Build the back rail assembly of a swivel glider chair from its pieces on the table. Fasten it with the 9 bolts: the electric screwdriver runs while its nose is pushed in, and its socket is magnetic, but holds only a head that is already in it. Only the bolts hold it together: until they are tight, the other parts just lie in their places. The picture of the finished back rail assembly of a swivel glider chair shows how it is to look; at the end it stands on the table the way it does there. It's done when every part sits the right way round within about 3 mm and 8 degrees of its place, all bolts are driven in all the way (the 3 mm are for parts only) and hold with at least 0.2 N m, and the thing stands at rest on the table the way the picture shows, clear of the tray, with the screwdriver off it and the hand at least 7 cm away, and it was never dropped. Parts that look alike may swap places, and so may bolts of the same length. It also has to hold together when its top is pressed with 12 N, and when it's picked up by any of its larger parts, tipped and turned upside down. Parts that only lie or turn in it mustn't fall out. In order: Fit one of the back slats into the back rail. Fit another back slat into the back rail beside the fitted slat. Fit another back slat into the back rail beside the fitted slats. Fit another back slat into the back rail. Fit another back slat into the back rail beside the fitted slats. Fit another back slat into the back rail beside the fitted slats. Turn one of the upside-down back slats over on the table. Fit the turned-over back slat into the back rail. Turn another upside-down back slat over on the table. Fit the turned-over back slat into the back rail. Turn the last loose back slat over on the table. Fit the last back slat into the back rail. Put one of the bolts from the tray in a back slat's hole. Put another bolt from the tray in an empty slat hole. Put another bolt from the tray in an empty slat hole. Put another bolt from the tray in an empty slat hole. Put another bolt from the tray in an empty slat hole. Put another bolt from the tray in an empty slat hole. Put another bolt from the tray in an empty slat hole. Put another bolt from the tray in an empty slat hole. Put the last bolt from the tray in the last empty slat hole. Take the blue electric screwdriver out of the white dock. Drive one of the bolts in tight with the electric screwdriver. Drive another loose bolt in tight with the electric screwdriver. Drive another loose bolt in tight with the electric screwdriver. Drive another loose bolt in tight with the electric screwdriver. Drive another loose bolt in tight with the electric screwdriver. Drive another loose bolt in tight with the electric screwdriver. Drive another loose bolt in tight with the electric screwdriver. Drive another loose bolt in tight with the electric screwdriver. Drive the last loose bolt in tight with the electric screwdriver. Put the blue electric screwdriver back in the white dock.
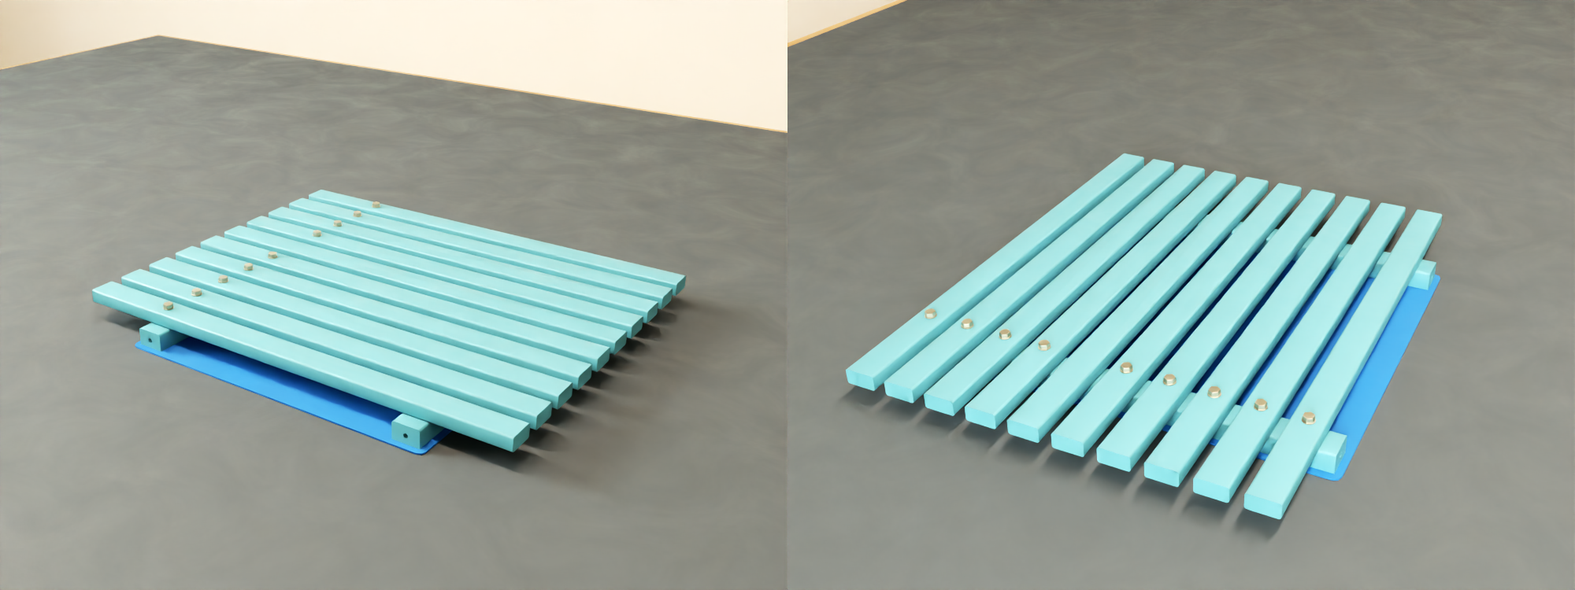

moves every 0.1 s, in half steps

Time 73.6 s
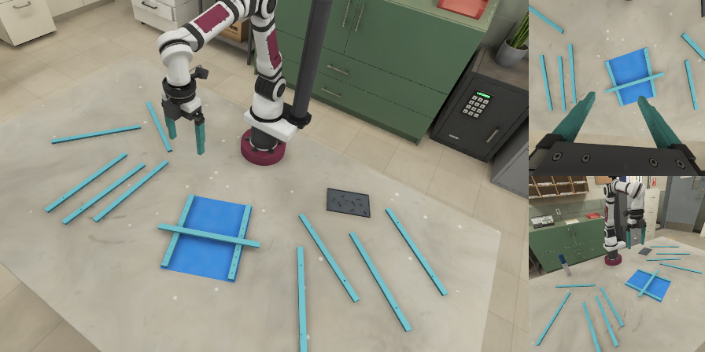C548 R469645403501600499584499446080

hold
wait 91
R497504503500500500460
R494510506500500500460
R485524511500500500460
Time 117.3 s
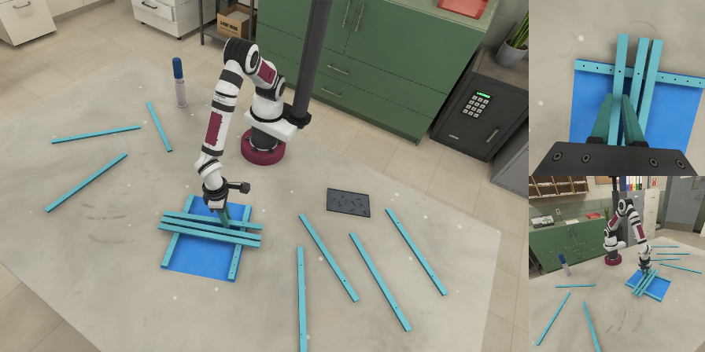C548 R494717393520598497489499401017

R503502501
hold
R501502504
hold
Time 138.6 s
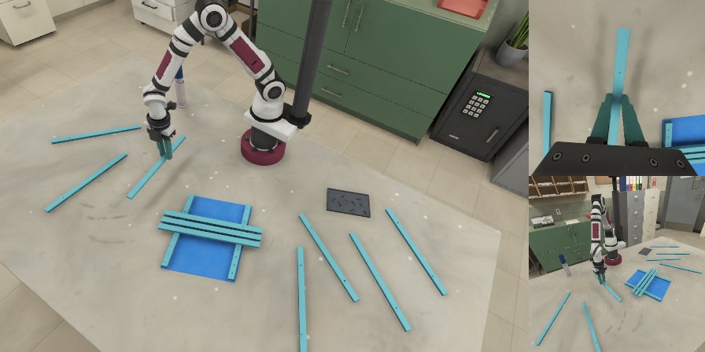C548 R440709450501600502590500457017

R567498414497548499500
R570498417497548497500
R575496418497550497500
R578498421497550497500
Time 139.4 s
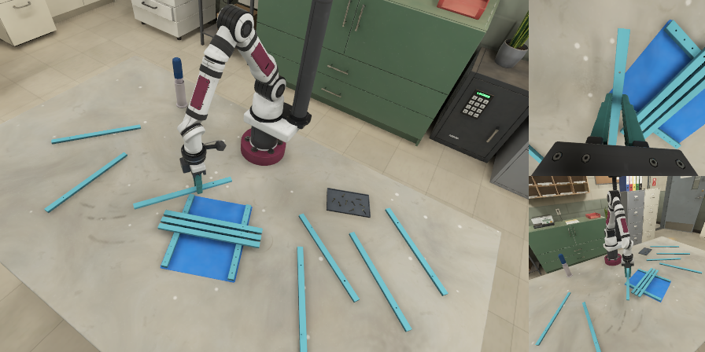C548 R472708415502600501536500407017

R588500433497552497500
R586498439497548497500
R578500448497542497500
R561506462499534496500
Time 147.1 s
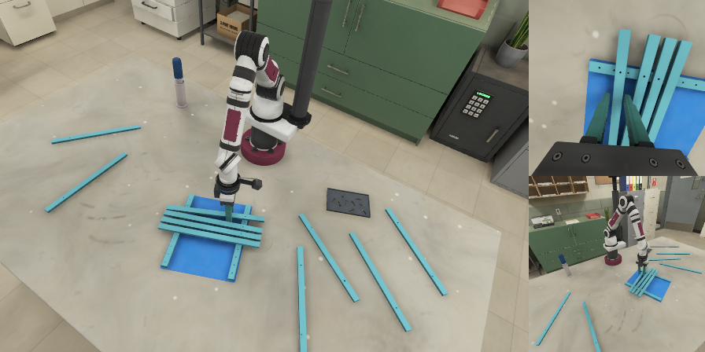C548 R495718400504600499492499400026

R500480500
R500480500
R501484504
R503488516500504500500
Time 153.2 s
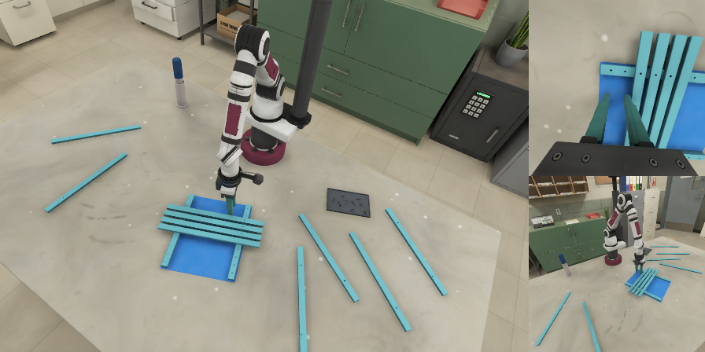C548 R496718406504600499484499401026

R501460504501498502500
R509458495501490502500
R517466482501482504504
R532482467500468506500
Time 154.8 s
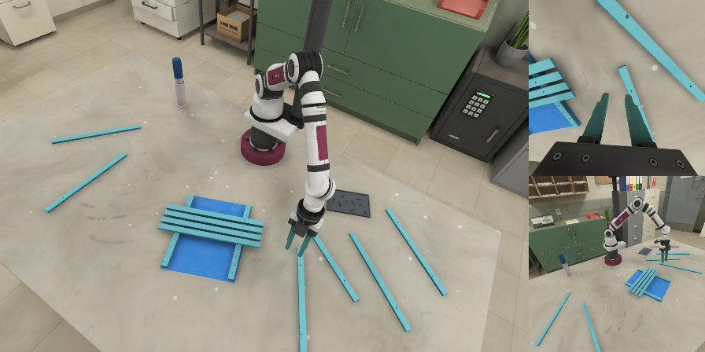C548 R547709366491598484588500452030

R594504452492456500500
R594502454491458499500
R594502454491460499500
R598502457491462499500
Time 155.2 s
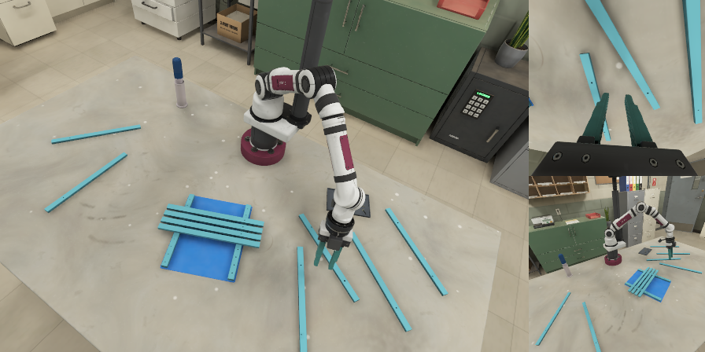C548 R567710356496597477598500481030

R603502459491462499500
R603502461491462499500
R604502465491464497500
R604502469492466496500
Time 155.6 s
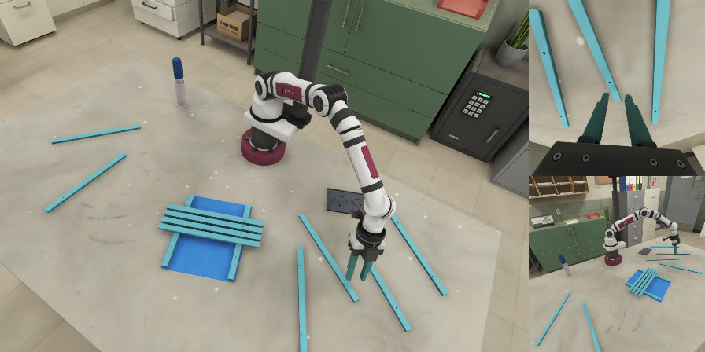C548 R589710349503596471600500509030

R600502471492466496500
R589502476492470496500
R574502481495476497500
R553502488497484497500
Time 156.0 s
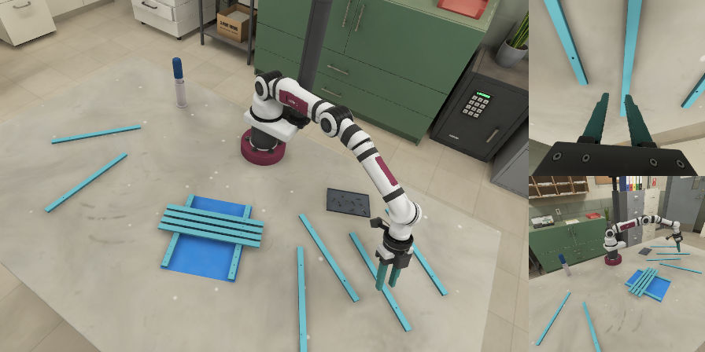C548 R608710344510595469596500530030

R534502494497490497500
hold
R505500496
hold
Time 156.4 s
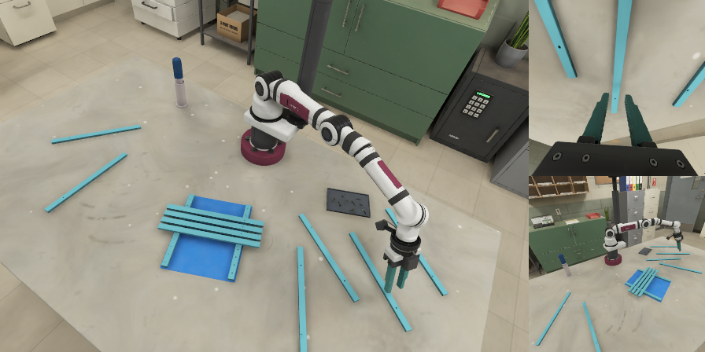C548 R612710343512594469594499534030

hold
R500500500
hold
hold
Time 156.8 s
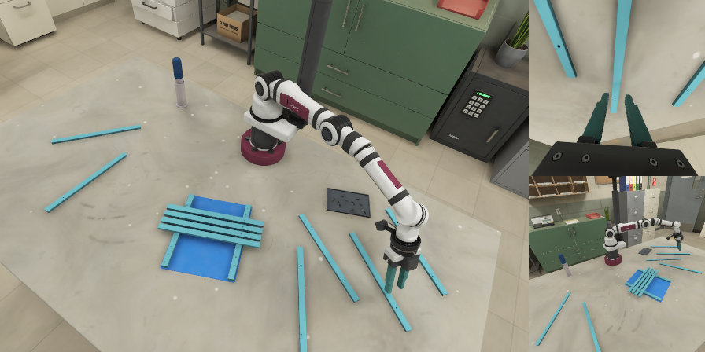C548 R612710343512594469594499534030

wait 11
R500500500500500500503
R498508501
R495520504
R495532506500500500495
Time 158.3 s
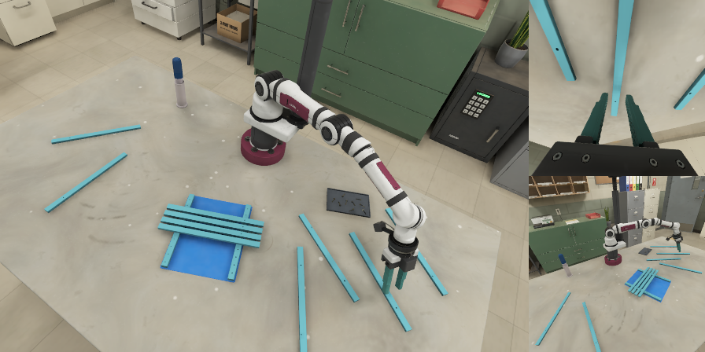C548 R612713344512594469594499534033

R496538508
R496536508
R497528503
R500518500
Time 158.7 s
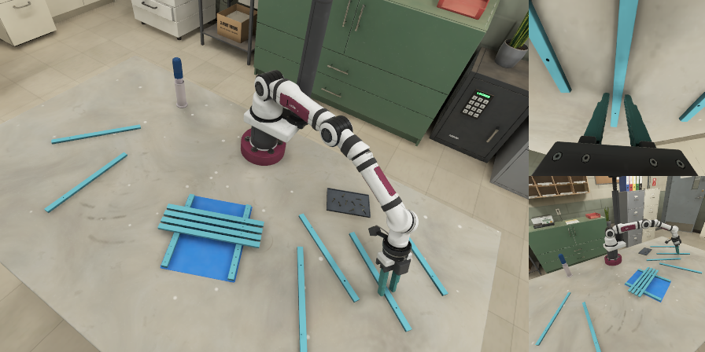C548 R611720345512594469594499534028

R500508500
R500502500
hold
R500502500500500500472
hold
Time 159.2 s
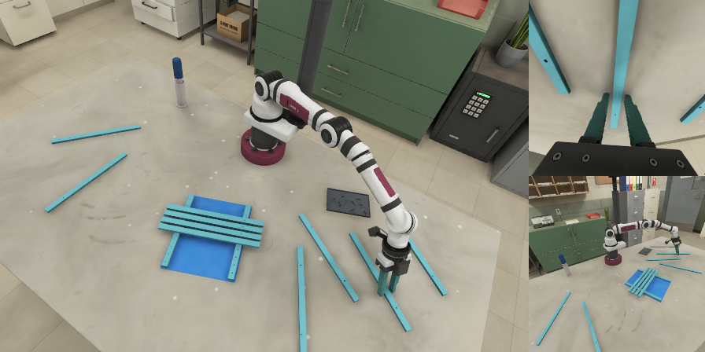C548 R611721345512594468594499534028

hold
hold
hold
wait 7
R500496500
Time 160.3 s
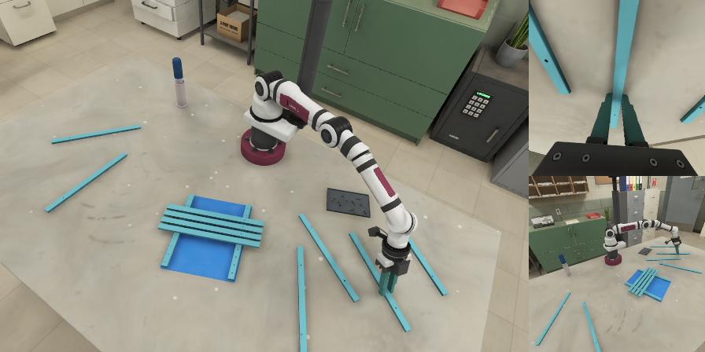C548 R611721345512594468594499534017

R501486502
R500466500
R496448501
R485444500500496500500
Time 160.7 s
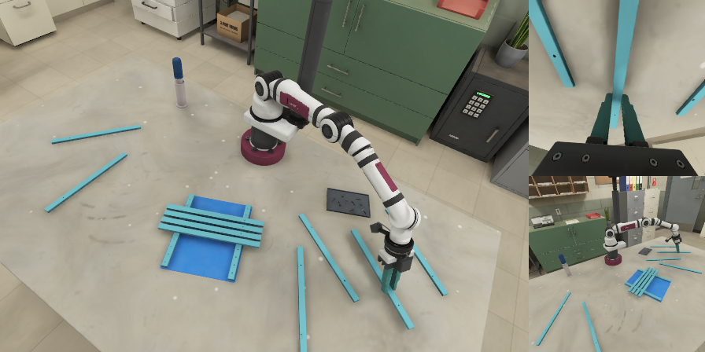C548 R611714345513594468594499534017

R465460503500494500500
R440480504500490500500
R416492507503486501500
R401498510503482501500
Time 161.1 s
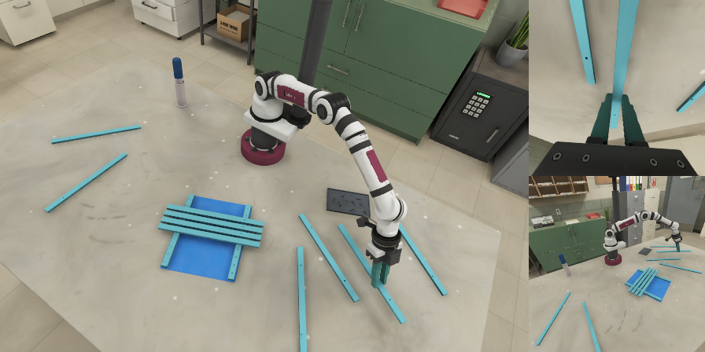C548 R599708346516594469591498541017

R393498513501480502500
R390498516501480502500
R391498520501480502500
R393500521501478502500
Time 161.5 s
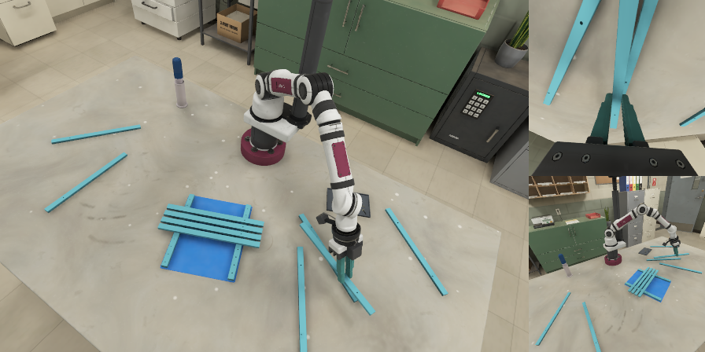C548 R576708349520593470584499554017

R395502520503478501500
R398502522503478501500
R396500524501476502500
R395498527501474502500
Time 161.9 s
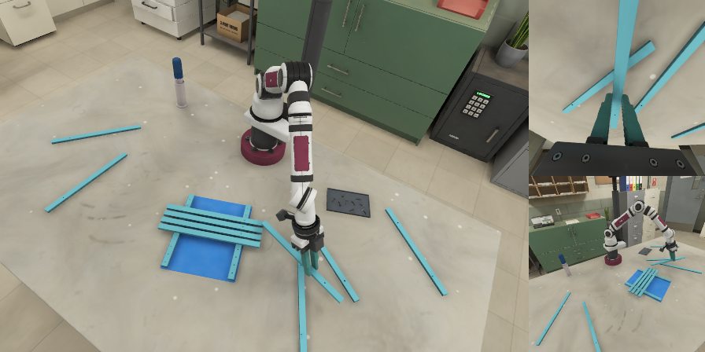C548 R553708354525593474573499568017

R396496529500474500500
R396498531500474500500
R394500531503472501500
R395502533503472501500
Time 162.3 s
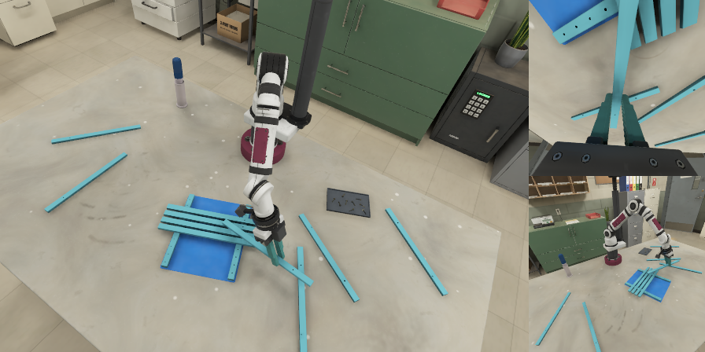C548 R530707361530593479558499581017

R398502534501470502500
R399500534500470500500
R397500532500470500500
R401500531501470502500
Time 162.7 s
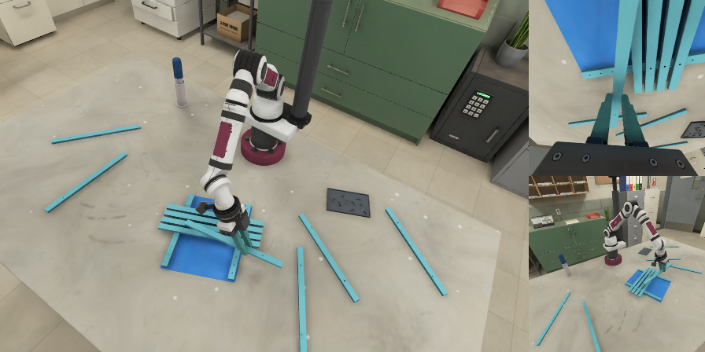C548 R508707368535593486539500592017

R410500526501472502500
R427506521503478501500
R454518513502486499500
R475526506500492500500
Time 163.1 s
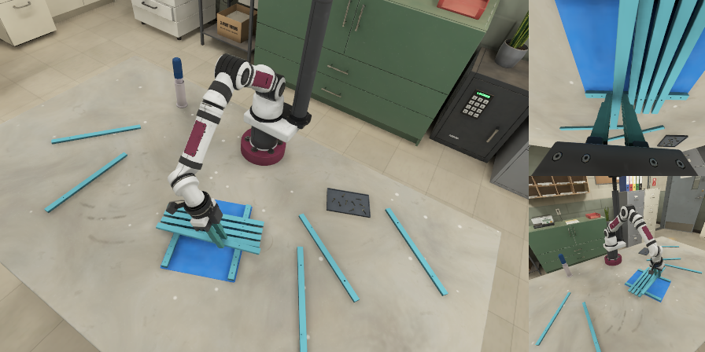C548 R492708373537593492523499597017

R490526501
R497520499
R502510499
hold
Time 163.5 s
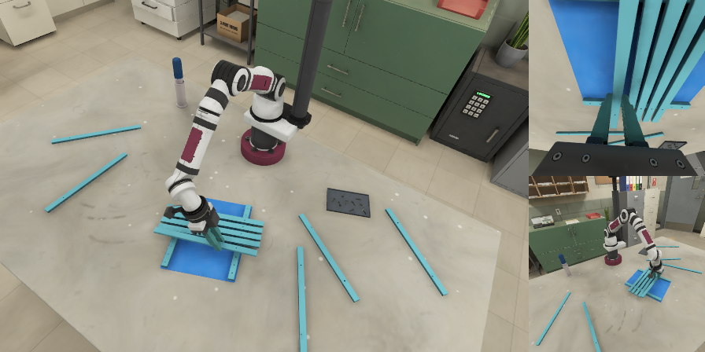C548 R491713373536593492522499598017

R500500500
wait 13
R500502500
R500508500
R502510499
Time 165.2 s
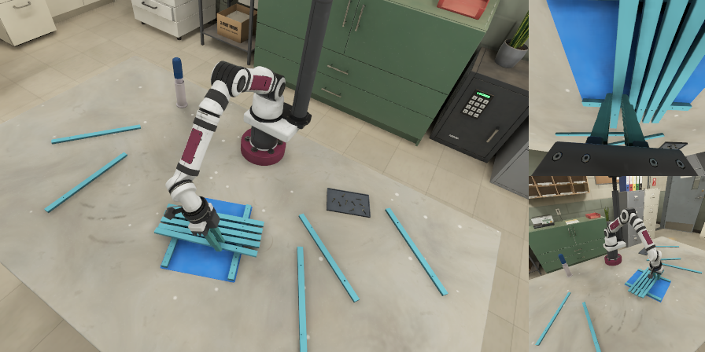C548 R491714373536593492522499598017

R501510497
R500508500
R501508502
R501508502
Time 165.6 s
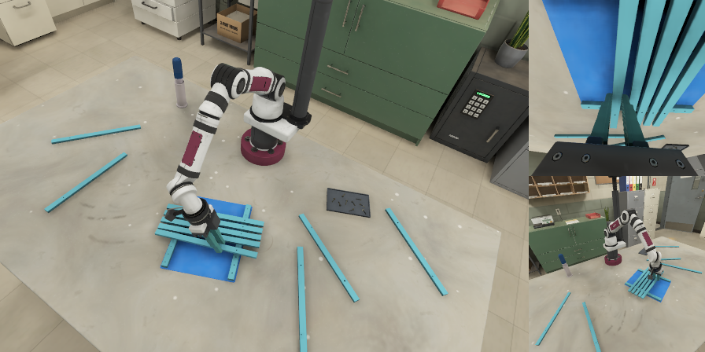C548 R491716373536593492522499597017

R500506500
hold
R497502499
hold
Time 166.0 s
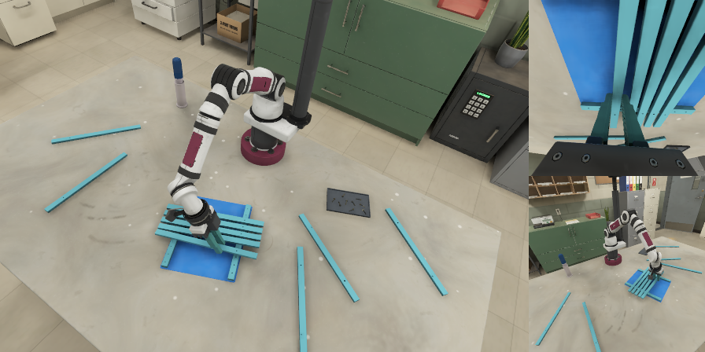C548 R491716373536593492522499597017

R497502499
R499502498
R501502497
R502502499
R503502501
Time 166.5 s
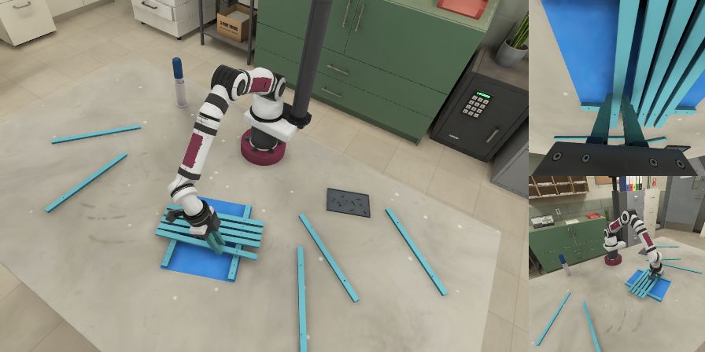C548 R492717373536593492522499597017

R501502504
hold
R499502504
R499502503
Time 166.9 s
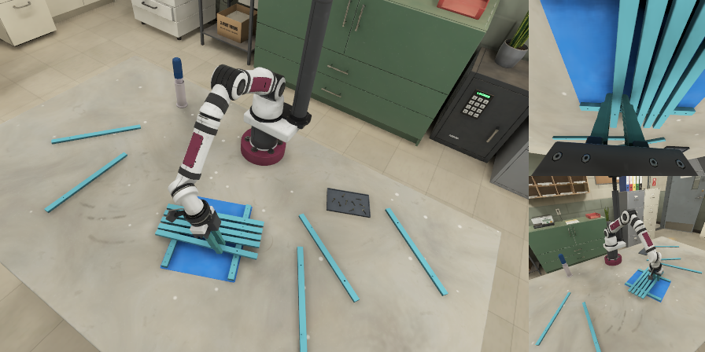C548 R492717373536593492522500598017

R498502501
R497502499
R497502499500500500500
R497502499
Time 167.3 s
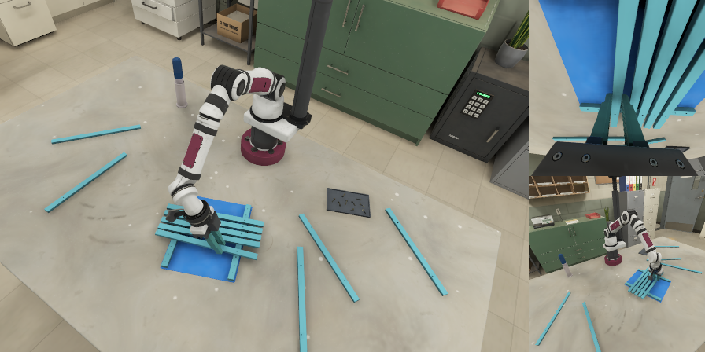C548 R492717373536593493522499598017

R499502498
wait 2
R501502497499500498500
R501502497499502498500
R499504498
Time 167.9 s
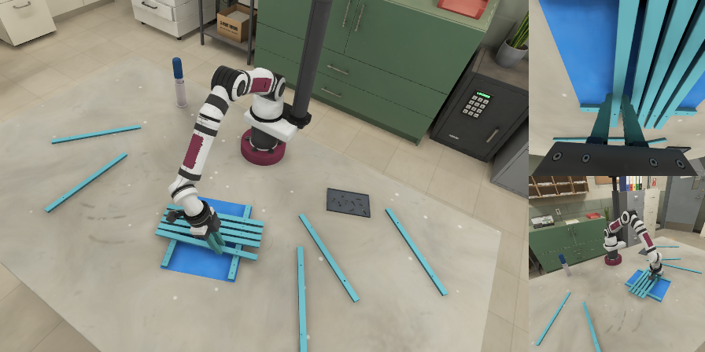C548 R492717373535593492523499597017

R499504498499502498500
R499504496
R499504496
R499504496498502501500
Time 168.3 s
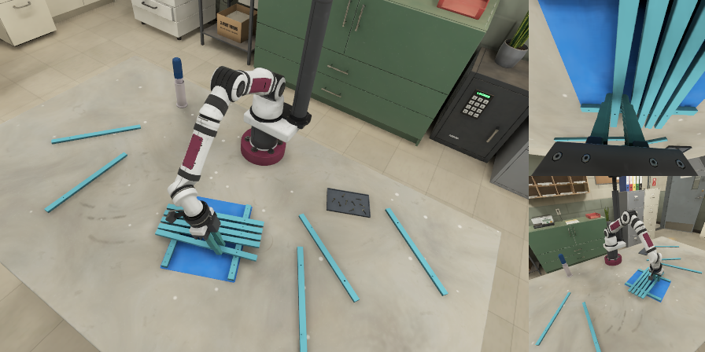C548 R492717373536593493523499597017

hold
hold
hold
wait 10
R499504498500500500514
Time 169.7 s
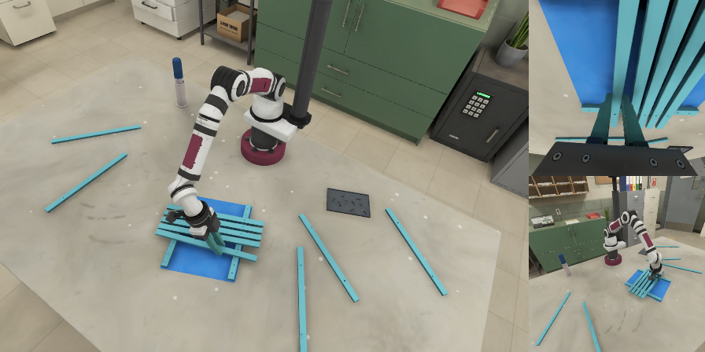C548 R491717372536593492524499597017

R499504498500500500509
hold
hold
hold
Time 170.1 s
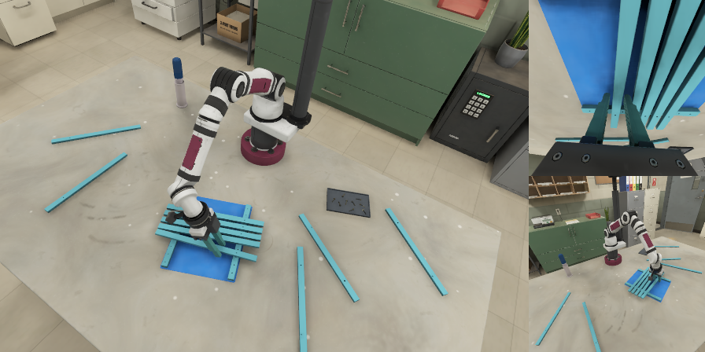C548 R491718372536593492524499597026

hold
R500498500
R500490500
R500482500
R500480500
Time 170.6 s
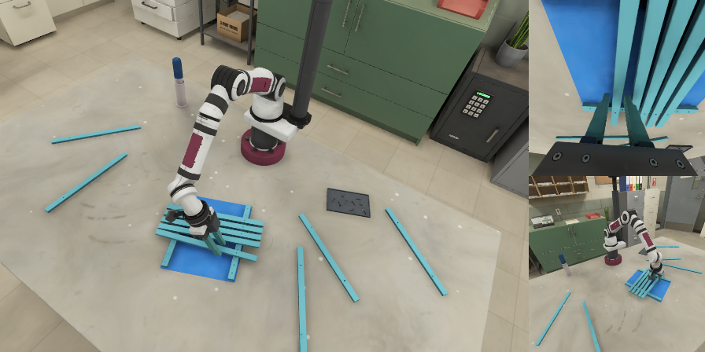C548 R491716372536593492524499597026

R501482496
R499488484500496500500
R496492474500492500500
R494498468500492500500
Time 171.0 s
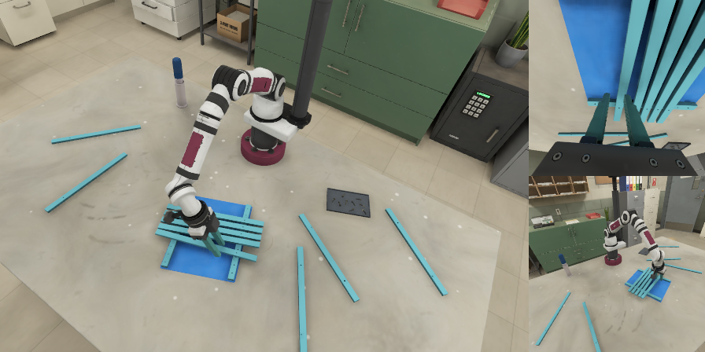C548 R491713369536593493521499598026

R496502466500492500500
R498510473500492500500
R499516484
R498520492
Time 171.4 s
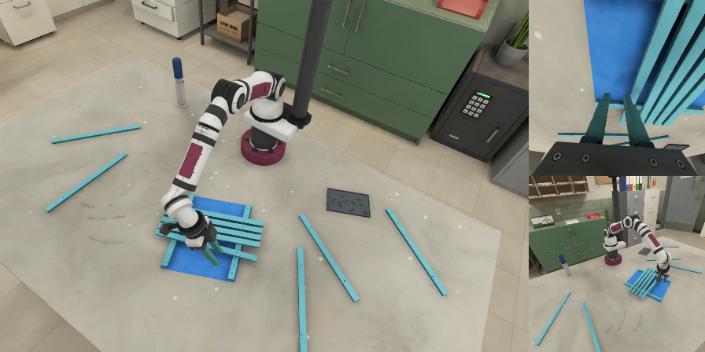C548 R490715364536593495516499599026

R499520498
R499514504
R501506510
R500502513
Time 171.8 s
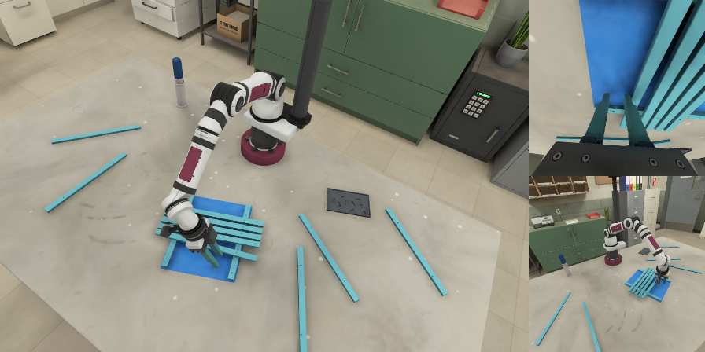C548 R490718364536593495516499599026

R500500513
R502500512
R503500510
R502500506
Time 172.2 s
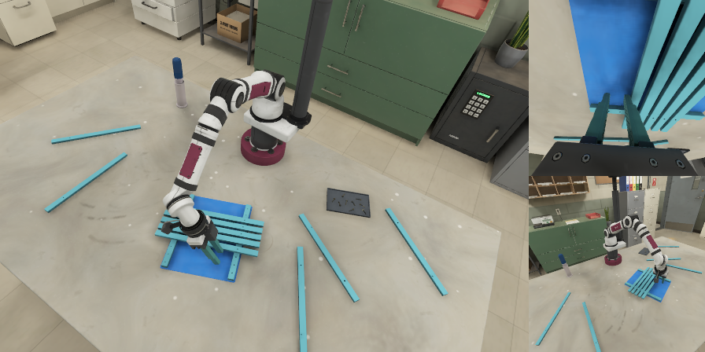C548 R490718367536593495516499599026

R501500502
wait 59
R499498498
R499496496
R498480494
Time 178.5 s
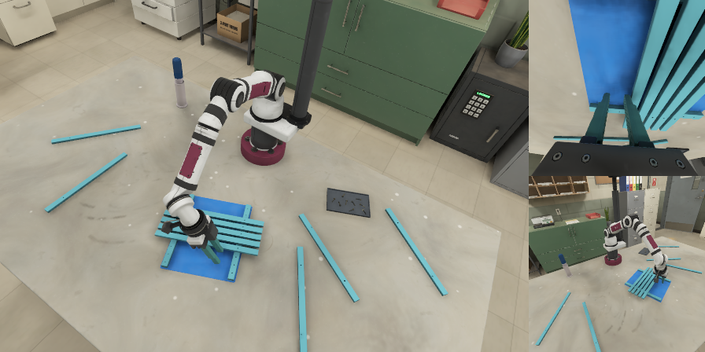C548 R490717367536593495516499599026

R497458497
R490454503499504498500
R478464509499512498504
R457480518499526498500
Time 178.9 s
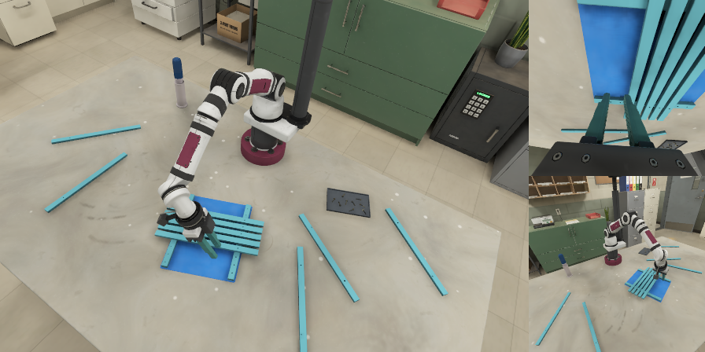C548 R488709367536593493520500598028

R433494527499538498500
R416500533499546496500
R407502538499550496500
R401502539499554498500
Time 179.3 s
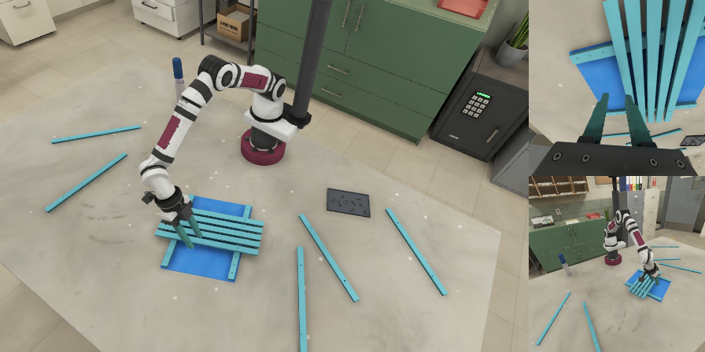C548 R471708374535592480551500586030

R401502539499554498500
R399504540499554498500
R396504541497554499500
R396504541497552499500
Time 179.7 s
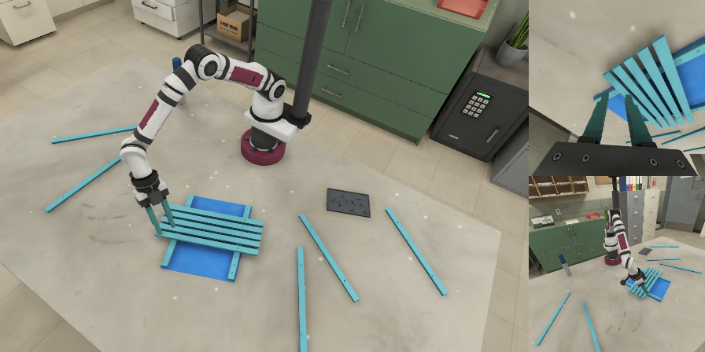C548 R450709382526590466581499559030

R397500539498550501500
R395500539498550501500
R396500541498550501500
R396502543498548501500
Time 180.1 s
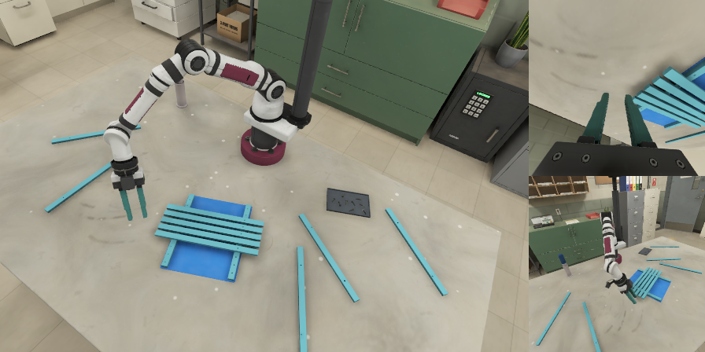C548 R427709391512589457597499525030

R398504543498546501500
R398504543497546503500
R397502545497544503500
R397500547499542503500
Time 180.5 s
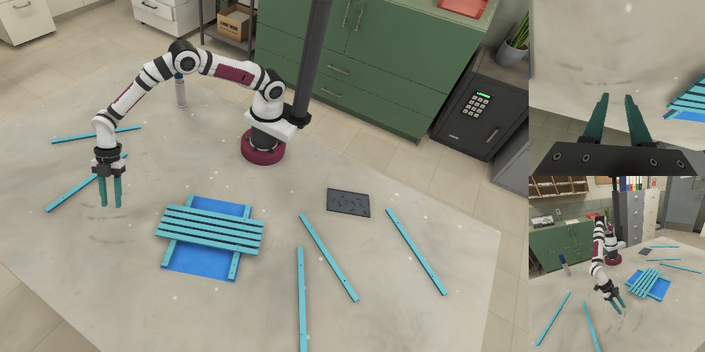C548 R405709400497588453600499492030

R398500549499542503500
R400502550497540503500
R404504553497538503500
R413504550499536503500
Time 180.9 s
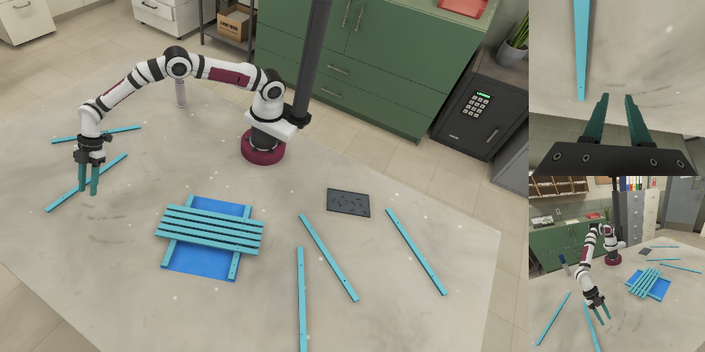C548 R384709411484587454593498463030

R421504548499532504500
R438502536499524504500
R459500523499514503500
R479500513501508502500
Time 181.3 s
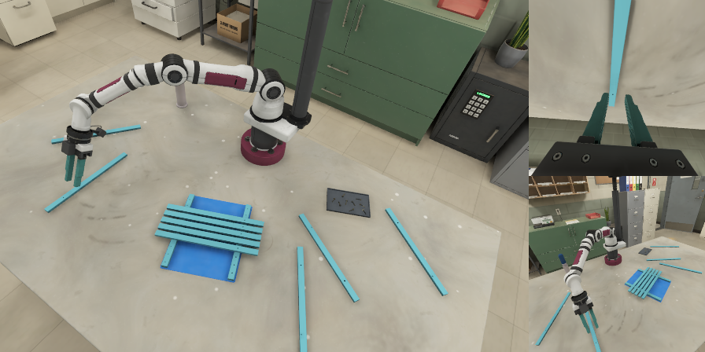C548 R371710419475587457585498447030

hold
hold
R499500498
hold
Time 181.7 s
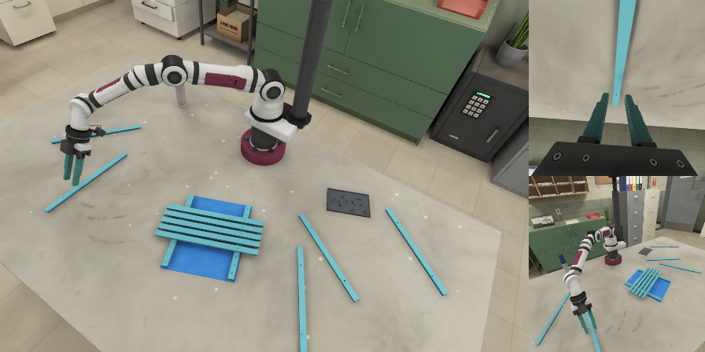C548 R370710419474587458584499446030

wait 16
R500502500500500500503
R501510504
R504520507
R505532509
